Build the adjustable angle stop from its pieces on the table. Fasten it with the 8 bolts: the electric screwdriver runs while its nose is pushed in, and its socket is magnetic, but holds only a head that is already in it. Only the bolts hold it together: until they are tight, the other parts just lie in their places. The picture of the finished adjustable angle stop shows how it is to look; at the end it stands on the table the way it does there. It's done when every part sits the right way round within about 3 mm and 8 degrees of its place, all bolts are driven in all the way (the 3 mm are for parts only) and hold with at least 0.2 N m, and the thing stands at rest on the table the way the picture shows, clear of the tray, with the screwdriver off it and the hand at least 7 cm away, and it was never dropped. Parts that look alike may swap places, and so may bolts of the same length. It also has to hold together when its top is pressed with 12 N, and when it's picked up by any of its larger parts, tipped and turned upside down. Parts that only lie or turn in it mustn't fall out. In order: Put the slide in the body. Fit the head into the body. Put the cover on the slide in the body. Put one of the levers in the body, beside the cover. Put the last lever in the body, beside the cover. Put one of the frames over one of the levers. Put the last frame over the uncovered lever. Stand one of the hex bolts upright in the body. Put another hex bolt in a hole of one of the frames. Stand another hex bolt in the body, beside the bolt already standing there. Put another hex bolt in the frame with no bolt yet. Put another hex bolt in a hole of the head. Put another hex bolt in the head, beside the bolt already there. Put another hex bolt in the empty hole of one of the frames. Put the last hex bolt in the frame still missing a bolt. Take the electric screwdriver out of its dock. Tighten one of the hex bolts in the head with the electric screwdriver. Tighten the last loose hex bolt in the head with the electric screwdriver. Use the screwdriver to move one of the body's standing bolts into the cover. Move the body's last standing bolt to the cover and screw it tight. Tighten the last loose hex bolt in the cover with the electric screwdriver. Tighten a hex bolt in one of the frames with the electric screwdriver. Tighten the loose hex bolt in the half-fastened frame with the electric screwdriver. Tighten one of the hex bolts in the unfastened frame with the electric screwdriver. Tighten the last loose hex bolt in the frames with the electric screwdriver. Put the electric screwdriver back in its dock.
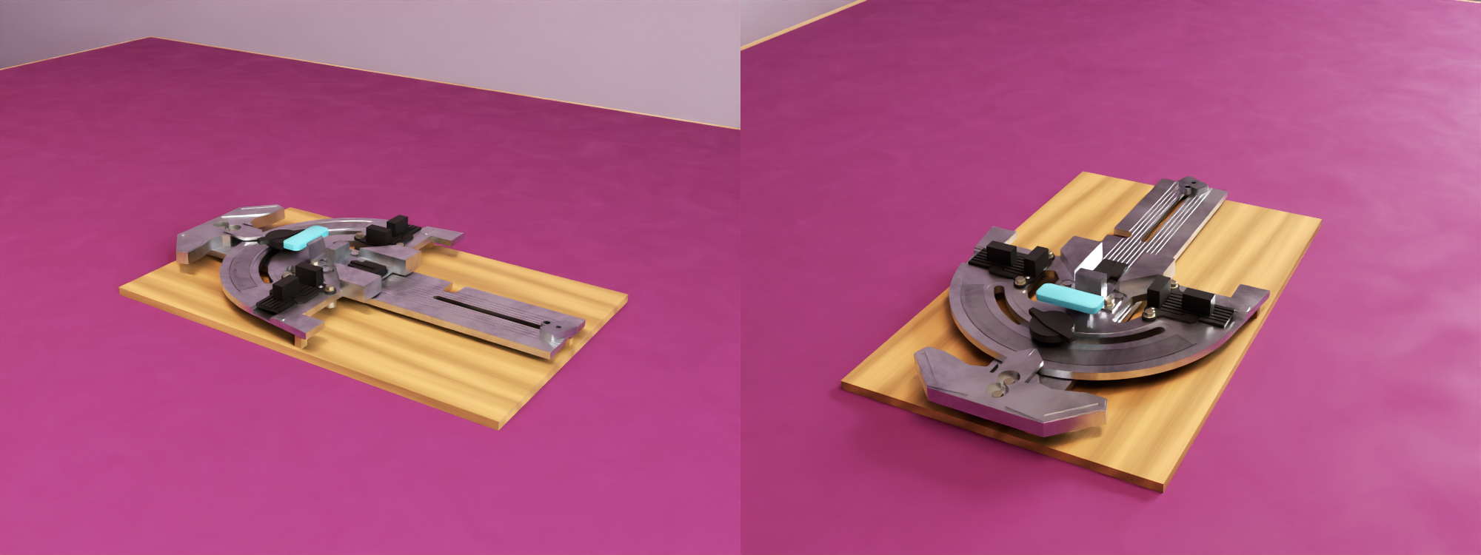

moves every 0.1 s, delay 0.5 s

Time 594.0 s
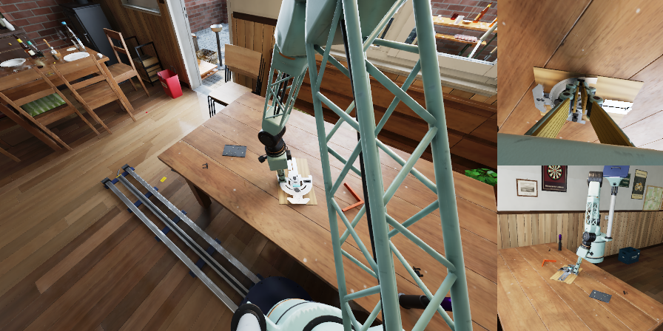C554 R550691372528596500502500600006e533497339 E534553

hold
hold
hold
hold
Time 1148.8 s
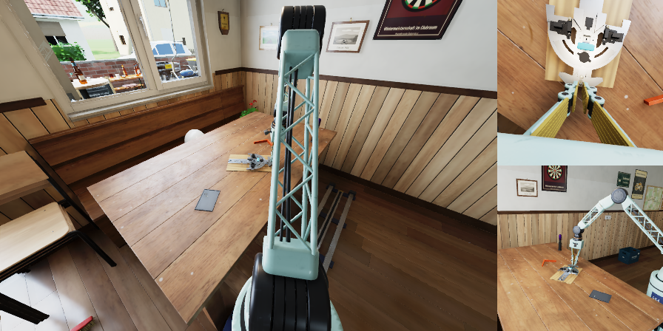C537 R545662488494600505504495600011e539495400 E444537

hold
hold
hold
hold
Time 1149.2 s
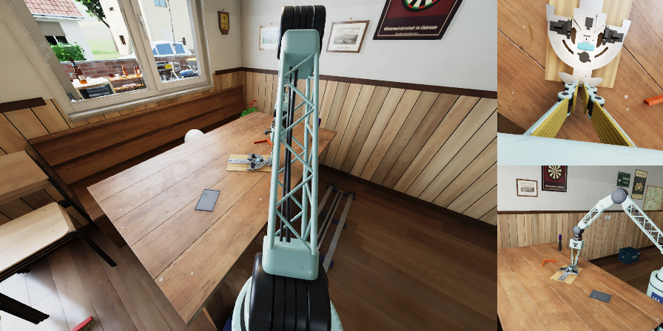C537 R545662488494600505504495600011e539495400 E444537

hold
hold
hold
hold
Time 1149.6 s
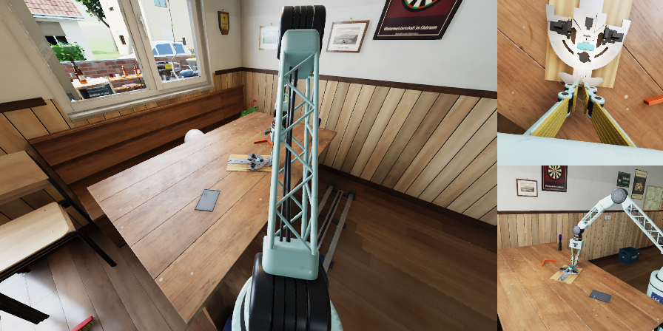C537 R545662488494600505504495600011e539495400 E444537

hold
hold
hold
hold
hold
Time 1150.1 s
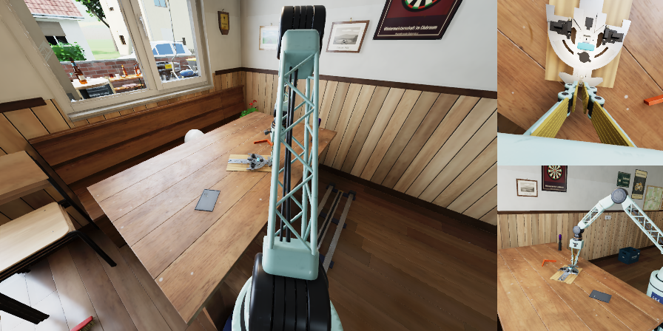C537 R545662488494600505504495600011e539495400 E444537

hold
hold
hold
hold
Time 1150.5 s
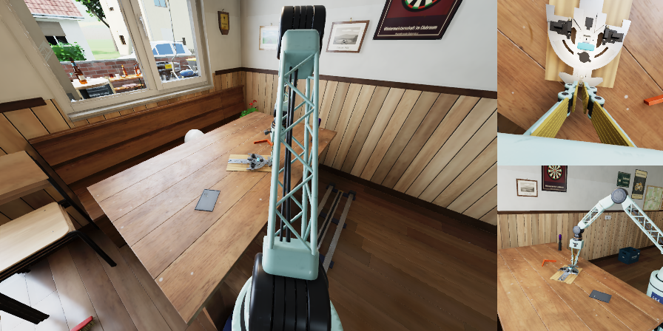C537 R545662488494600505504495600011e539495400 E444537

hold
hold
hold
hold
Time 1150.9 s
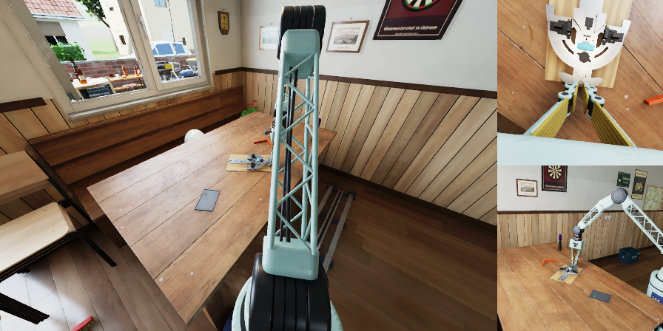C537 R545662488494600505504495600011e539495400 E444537

hold
hold
hold
hold
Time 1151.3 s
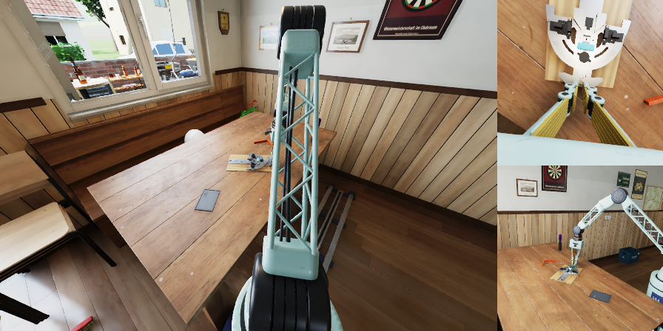C537 R545662488494600505504495600011e539495400 E444537

hold
hold
hold
hold
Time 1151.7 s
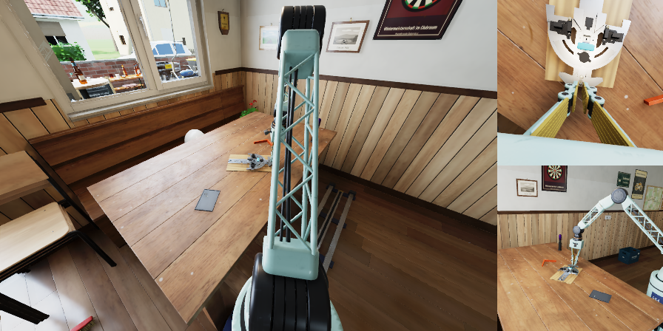C537 R545662488494600505504495600011e539495400 E444537

hold
hold
hold
hold
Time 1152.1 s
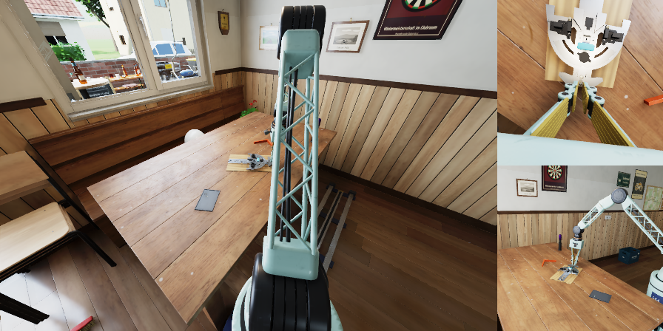C537 R545662488494600505504495600011e539495400 E444537

hold
hold
hold
hold
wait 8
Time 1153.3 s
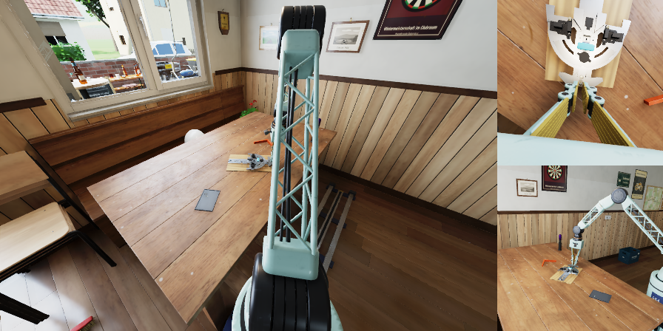C537 R545662488494600505504495600011e539495400 E444537

hold
hold
hold
hold
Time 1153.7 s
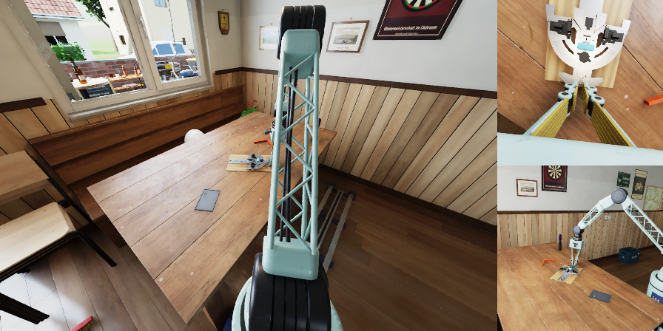C537 R545662488494600505504495600011e539495400 E444537

hold
hold
hold
hold
hold
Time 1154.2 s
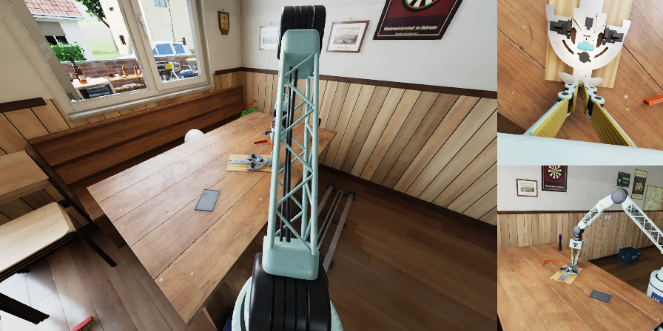C537 R545662488494600505504495600011e539495400 E444537

hold
hold
hold
hold
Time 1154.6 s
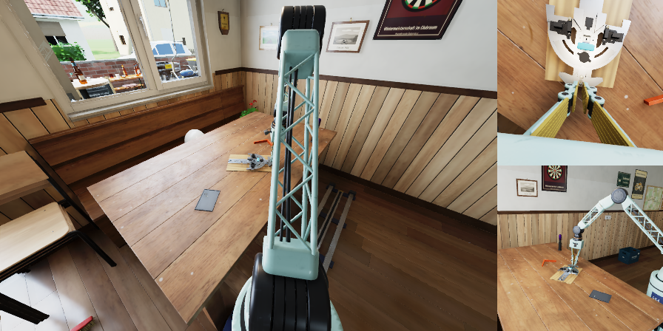C537 R545662488494600505504495600011e539495400 E444537

hold
hold
hold
hold
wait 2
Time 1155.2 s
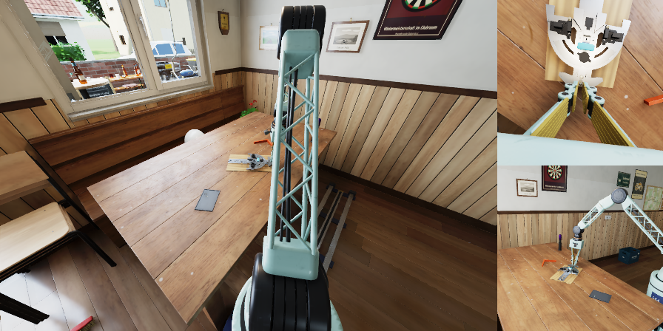C537 R545662488494600505504495600011e539495400 E444537

hold
hold
hold
hold
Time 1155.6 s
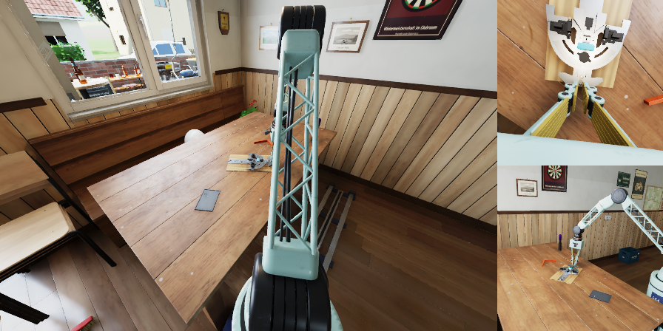C537 R545662488494600505504495600011e539495400 E444537

hold
hold
hold
hold
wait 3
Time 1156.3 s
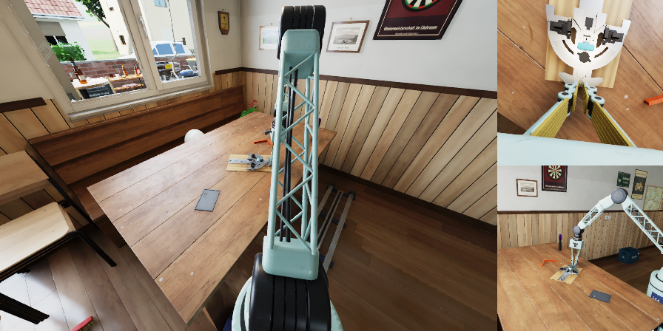C537 R545662488494600505504495600011e539495400 E444537

hold
hold
hold
hold
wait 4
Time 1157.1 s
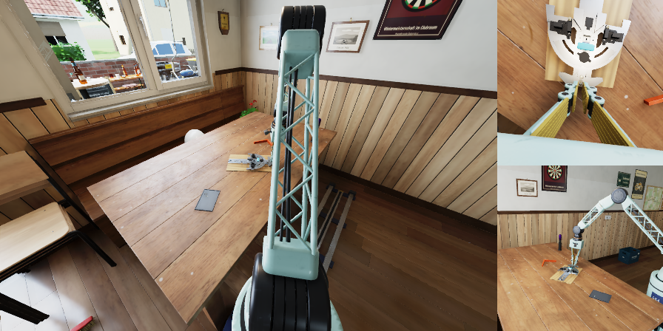C537 R545662488494600505504495600011e539495400 E444537

hold
hold
hold
hold
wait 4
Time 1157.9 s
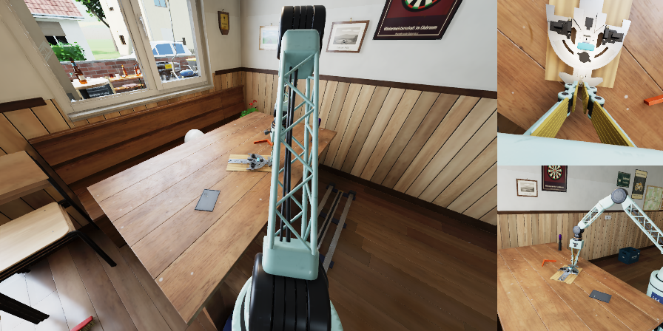C537 R545662488494600505504495600011e539495400 E444537

hold
hold
hold
hold
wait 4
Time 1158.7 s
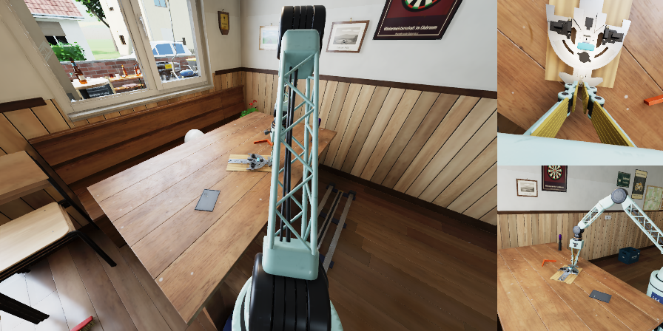C537 R545662488494600505504495600011e539495400 E444537

hold
hold
hold
hold
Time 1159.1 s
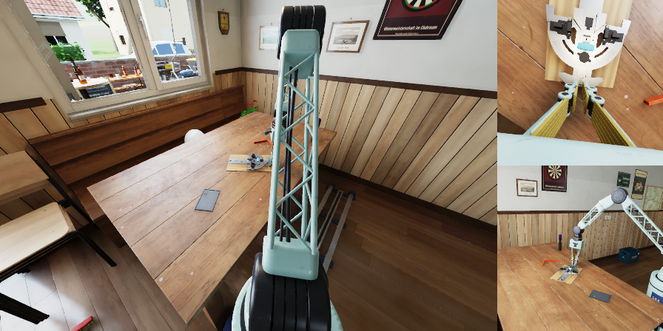C537 R545662488494600505504495600011e539495400 E444537

hold
hold
hold
hold
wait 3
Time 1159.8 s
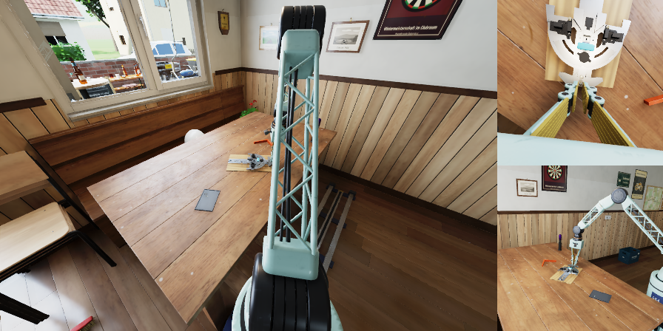C537 R545662488494600505504495600011e539495400 E444537

hold
hold
hold
hold
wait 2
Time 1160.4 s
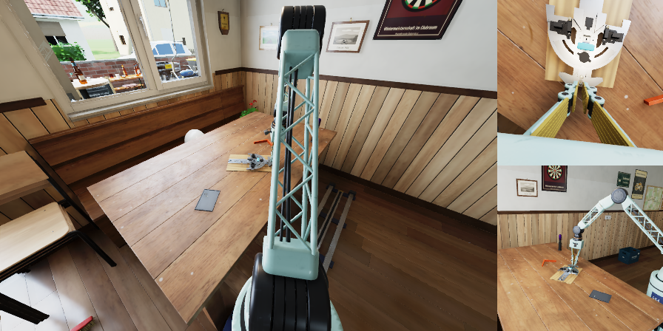C537 R545662488494600505504495600011e539495400 E444537

hold
hold
hold
hold
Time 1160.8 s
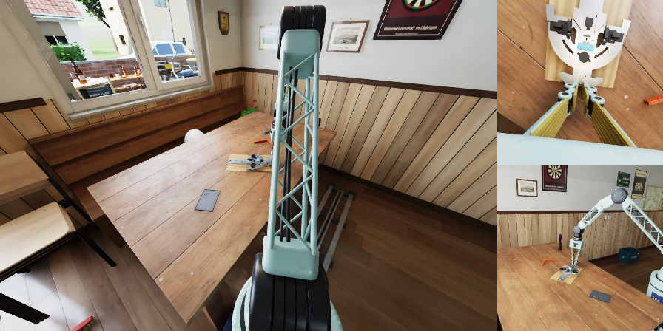C537 R545662488494600505504495600011e539495400 E444537

hold
hold
hold
hold
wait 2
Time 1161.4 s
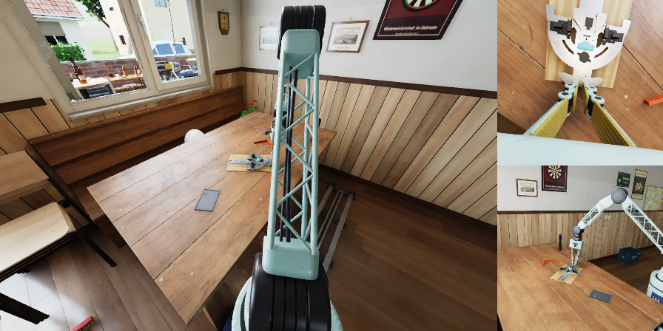C537 R545662488494600505504495600011e539495400 E444537

hold
hold
hold
hold
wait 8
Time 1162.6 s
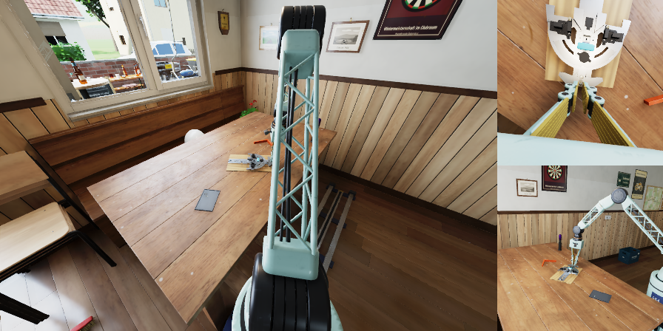C537 R545662488494600505504495600011e539495400 E444537

hold
hold
hold
hold
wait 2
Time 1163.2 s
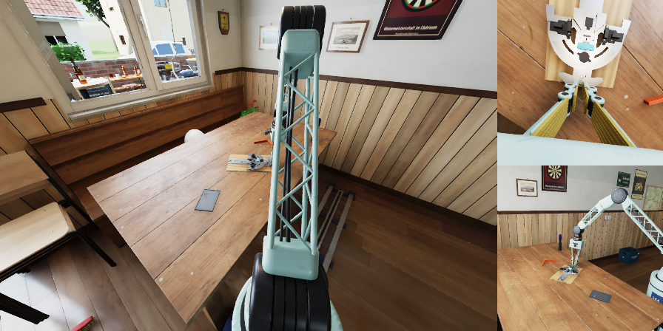C537 R545662488494600505504495600011e539495400 E444537

hold
hold
hold
hold
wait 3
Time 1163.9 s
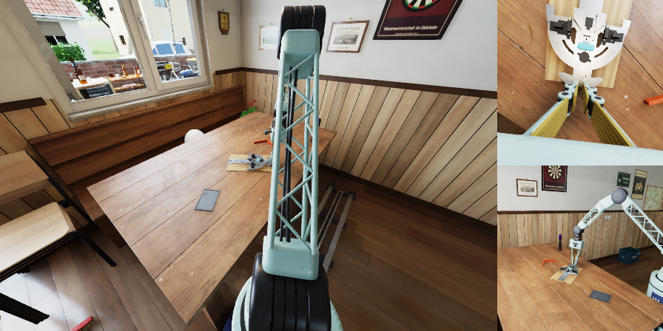C537 R545662488494600505504495600011e539495400 E444537

hold
hold
hold
hold
hold
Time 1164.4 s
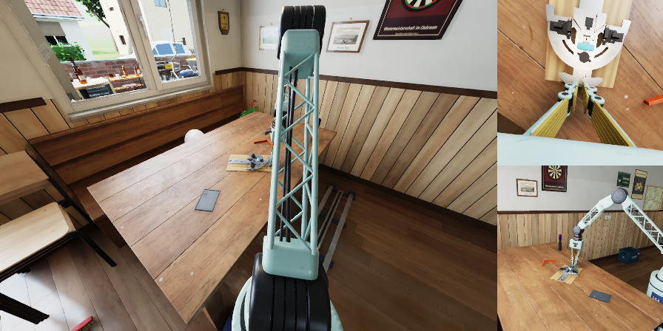C537 R545662488494600505504495600011e539495400 E444537

hold
hold
hold
hold
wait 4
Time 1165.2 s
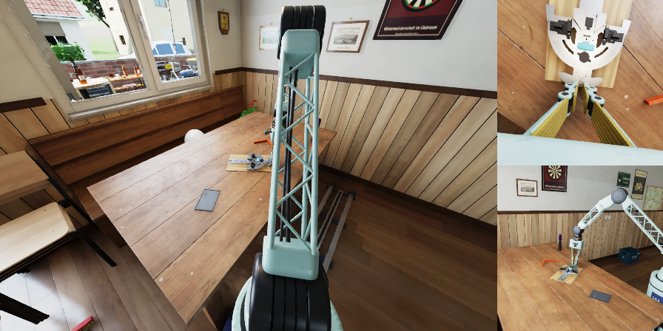C537 R545662488494600505504495600011e539495400 E444537

hold
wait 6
R500500500499500499500
R500500500499500498500
R501500501498500496500
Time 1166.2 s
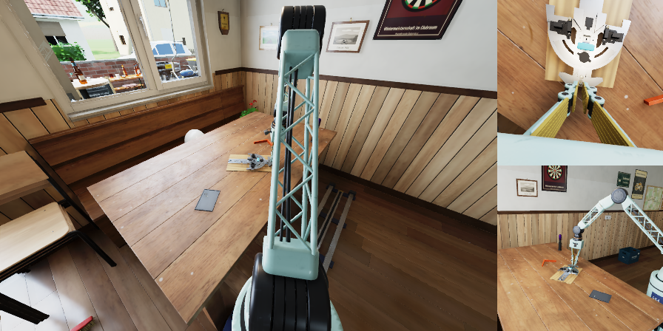C537 R545662488494600505504495600011e539495400 E444537

R501499501497500494500
R500500500496500494500
R501499500497500494500
hold
R500500500
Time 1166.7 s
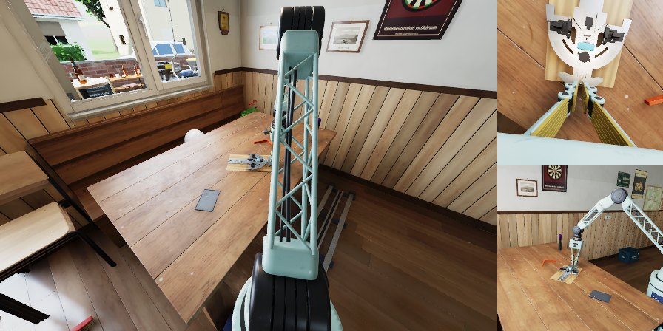C537 R545662488496600504504496600011e538496401 E444537

hold
hold
hold
hold
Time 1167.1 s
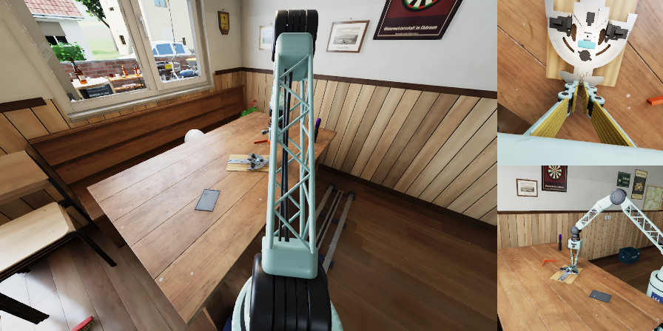C537 R546661488504600500504500600011e534497402 E444537

hold
hold
hold
hold
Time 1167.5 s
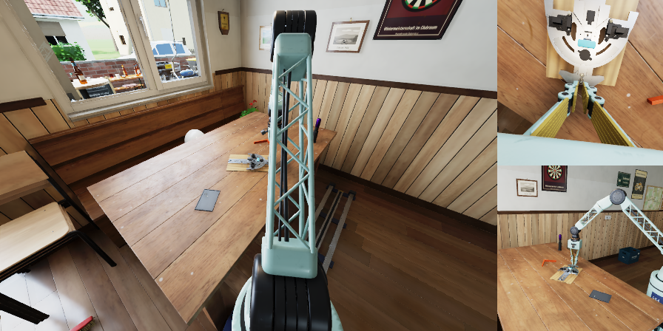C537 R546661488505600500504500600011e534497402 E444537

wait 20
R500501500
R500502500
R500502500
hold
hold
hold
hold
hold
hold
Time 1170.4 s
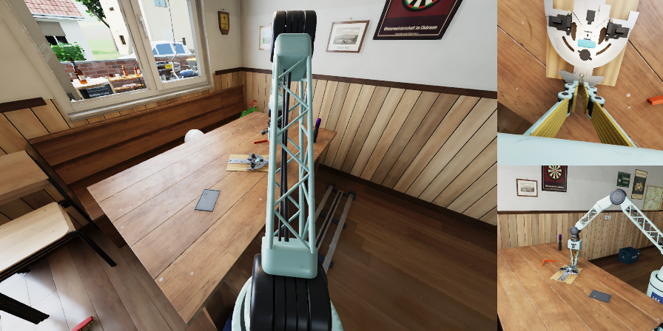C537 R546662488505600500504500600011e534497402 E444537

hold
hold
hold
hold
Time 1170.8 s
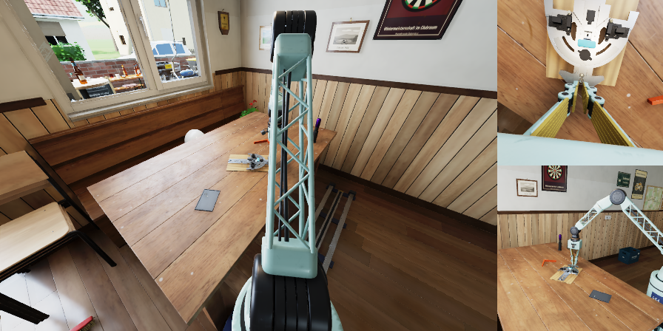C537 R546662488505600500504500600011e534497402 E444537

hold
hold
hold
hold
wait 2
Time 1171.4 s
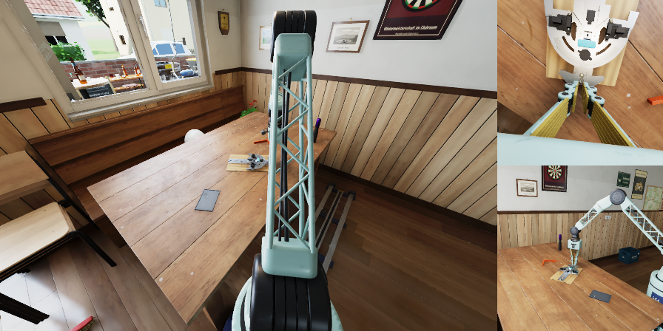C537 R546662488505600500504500600011e534497402 E444537

hold
hold
hold
hold
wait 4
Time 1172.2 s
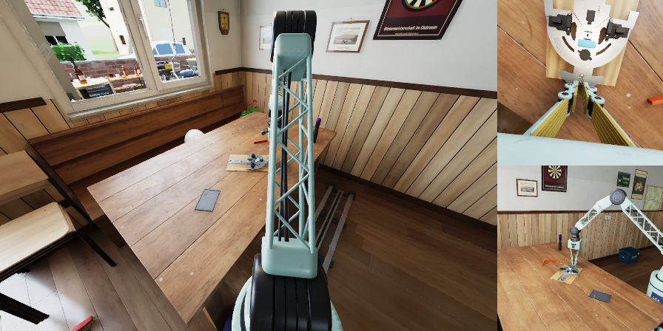C537 R546662488505600500504500600011e534497402 E444537

hold
hold
hold
hold
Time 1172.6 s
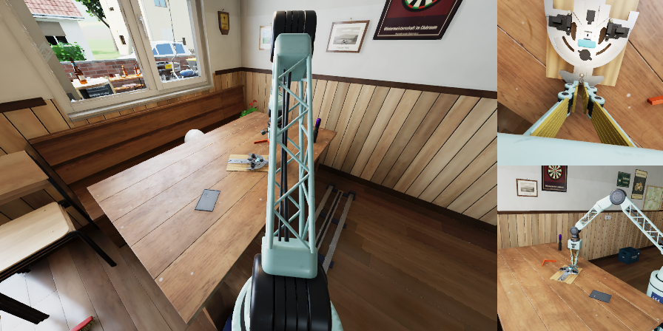C537 R546662488505600500504500600011e534497402 E444537

hold
hold
hold
hold
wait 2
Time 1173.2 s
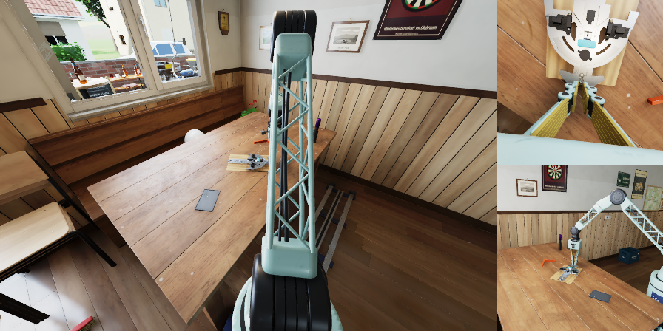C537 R546662488505600500504500600011e534497402 E444537

hold
hold
hold
hold
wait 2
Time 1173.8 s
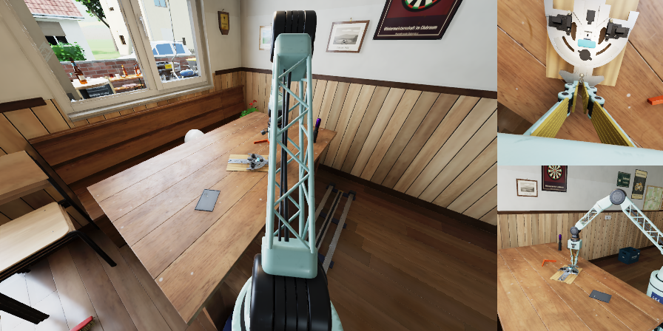C537 R546662488505600500504500600011e534497402 E444537

hold
hold
hold
hold
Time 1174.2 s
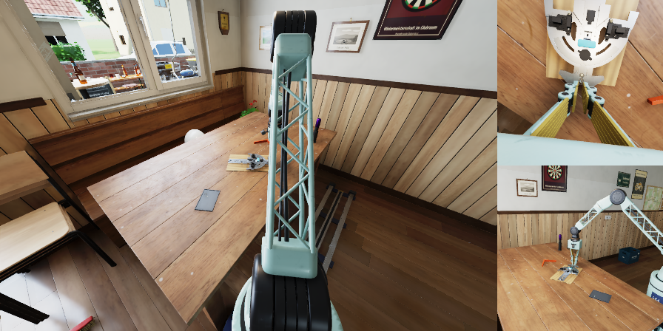C537 R546662488505600500504500600011e534497402 E444537

hold
hold
hold
hold
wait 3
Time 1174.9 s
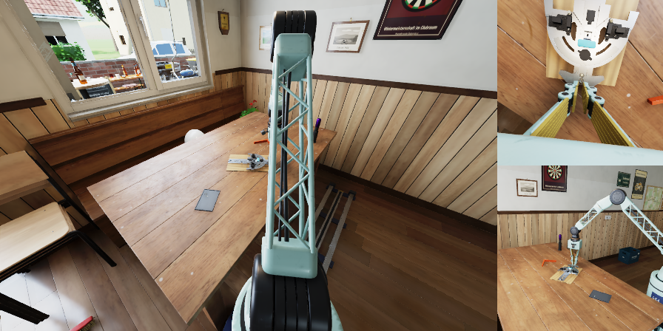C537 R546662488505600500504500600011e534497402 E444537

hold
hold
hold
hold
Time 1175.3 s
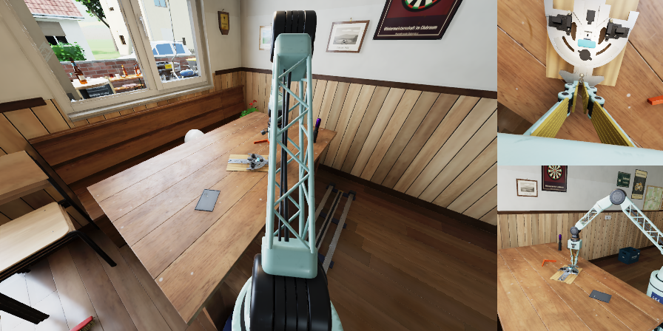C537 R546662488505600500504500600011e534497402 E444537

hold
hold
hold
hold
hold
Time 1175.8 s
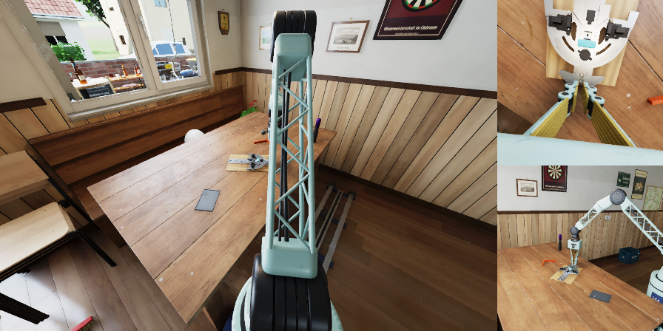C537 R546662488505600500504500600011e534497402 E444537

hold
hold
hold
hold
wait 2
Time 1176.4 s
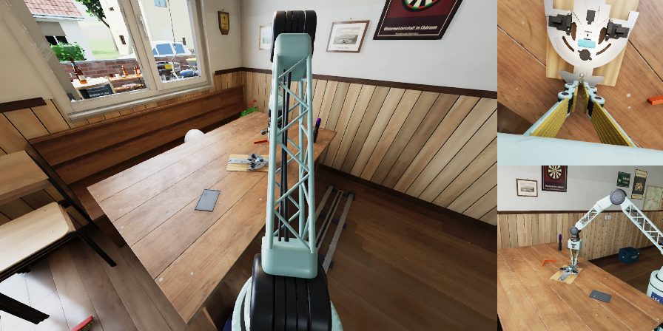C537 R546662488505600500504500600011e534497402 E444537

hold
hold
hold
hold
hold
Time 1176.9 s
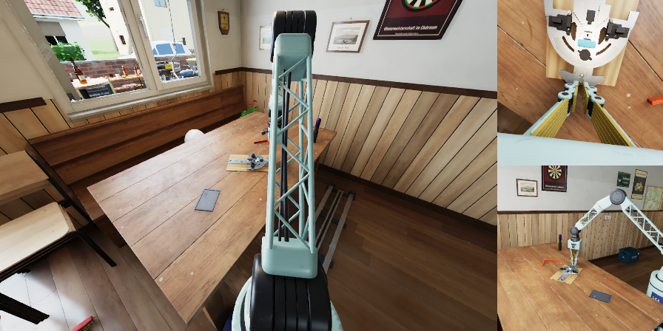C537 R546662488505600500504500600011e534497402 E444537

hold
hold
hold
hold
hold
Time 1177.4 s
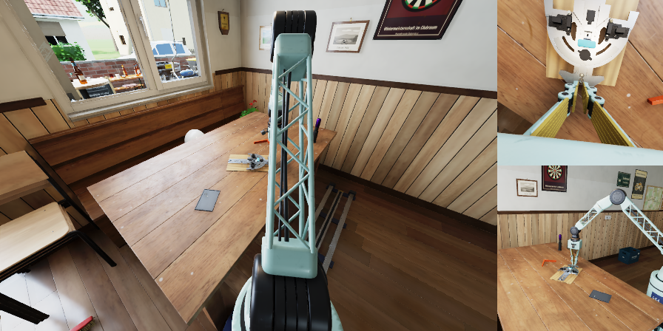C537 R546662488505600500504500600011e534497402 E444537

hold
hold
hold
hold
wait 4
